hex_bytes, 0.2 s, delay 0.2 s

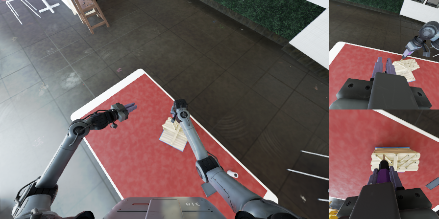R 93 824 269, -1 100 0, 96 0 -28, 31. L -190 621 264, 60 53 60, 71 0 -71, 13. Base. Head 0 69. Camera 1125, 0 93 36, 100 0 0

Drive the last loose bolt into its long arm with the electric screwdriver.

80180380A800800800C58800800800800800800DC1800800800800800
